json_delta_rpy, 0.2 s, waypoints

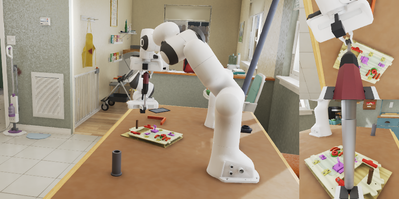R 521 -186 127, -34 93 -9, 94 35 0, 2. L 517 -175 336, 0 -1 -100, -100 0 0, 34. Camera 208 1623 590, 15 -96 -22, -99 -16 4

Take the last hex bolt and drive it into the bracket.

{"right": {"position": {"x": 0.2, "y": 0.1, "z": 1.5}, "rotation": {"roll": -0.3, "pitch": 0.0, "yaw": 0.2}, "grip": 0.00}, "left": {"position": {"x": 0.7, "y": 0.2, "z": -2.8}, "rotation": {"roll": -0.2, "pitch": -0.1, "yaw": 0.3}, "grip": 0.00}}
